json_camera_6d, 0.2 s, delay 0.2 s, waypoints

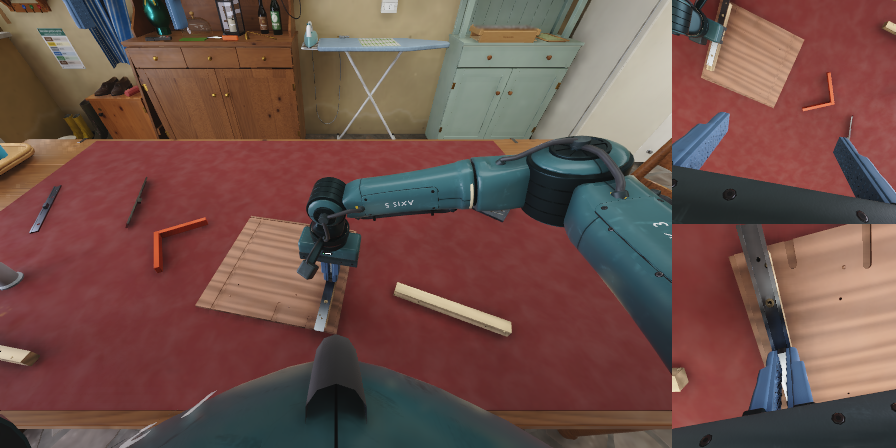R -11 109 561, 0 69 72, -98 -14 14, 7. L -258 -259 324, 0 71 71, -100 0 0, 110. Base. Head 0 45. Camera 526, 0 -71 -71
{"right": {"position": [-0.011, 0.109, 0.561], "rotation": [-0.191, 0.710, -0.678, -0.982, -0.136, 0.135], "gripper": 0.007}, "left": {"position": [-0.258, -0.259, 0.324], "rotation": [0.000, 0.706, -0.709, -1.000, -0.003, -0.003], "gripper": 0.110}, "base": [0.000, 0.000, 0.000], "head": [0.000, 0.784]}

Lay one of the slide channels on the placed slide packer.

{"right": {"position": [-0.010, 0.115, 0.567], "rotation": [-0.191, 0.710, -0.678, -0.982, -0.136, 0.135], "gripper": 0.000}, "left": {"position": [-0.258, -0.259, 0.324], "rotation": [0.000, 0.706, -0.709, -1.000, -0.003, -0.003], "gripper": 0.110}, "base": [0.000, 0.000, 0.000], "head": [0.003, 0.784]}
